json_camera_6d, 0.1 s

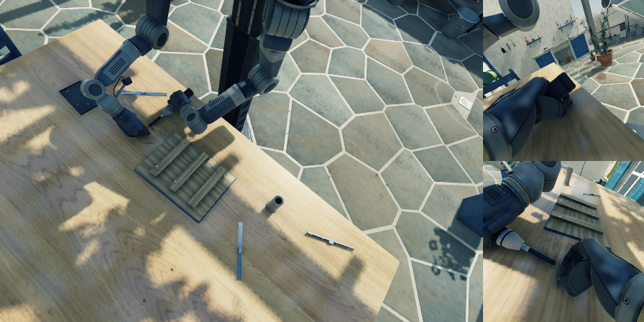R -392 -126 1006, 8 22 97, 69 69 -22, 0, tips 19 39 106, 19 52 108, 7 45 63, -10 43 56, -22 42 51. L -266 -264 1102, -23 -10 97, 53 82 21, 0, tips 35 -65 102, 20 -36 70, 5 -34 70, -9 -30 66, -21 -29 64. Base. Camera 907, 17 -42 -89
{"right": {"position": [-0.392, -0.126, 1.006], "rotation": [0.720, -0.687, 0.098, 0.689, 0.691, -0.218], "gripper": 0.000, "thumb": [0.019, 0.039, 0.106], "index": [0.019, 0.052, 0.108], "middle": [0.007, 0.045, 0.063], "ring": [-0.010, 0.043, 0.056], "little": [-0.022, 0.042, 0.051]}, "left": {"position": [-0.266, -0.264, 1.102], "rotation": [0.813, -0.566, 0.141, 0.534, 0.819, 0.210], "gripper": 0.000, "thumb": [0.035, -0.065, 0.102], "index": [0.020, -0.036, 0.070], "middle": [0.005, -0.034, 0.070], "ring": [-0.009, -0.030, 0.066], "little": [-0.021, -0.029, 0.064]}, "base": [0.000, 0.000, 0.000]}

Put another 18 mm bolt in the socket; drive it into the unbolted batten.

{"right": {"position": [-0.392, -0.125, 1.007], "rotation": [0.720, -0.687, 0.097, 0.689, 0.691, -0.217], "gripper": 0.000, "thumb": [0.019, 0.047, 0.102], "index": [0.020, 0.045, 0.104], "middle": [0.007, 0.045, 0.064], "ring": [-0.010, 0.044, 0.056], "little": [-0.022, 0.042, 0.051]}, "left": {"position": [-0.268, -0.263, 1.100], "rotation": [0.812, -0.568, 0.133, 0.537, 0.817, 0.213], "gripper": 0.000, "thumb": [0.032, -0.069, 0.100], "index": [0.021, -0.044, 0.056], "middle": [0.005, -0.044, 0.059], "ring": [-0.011, -0.041, 0.055], "little": [-0.022, -0.041, 0.046]}, "base": [0.000, 0.000, 0.000]}
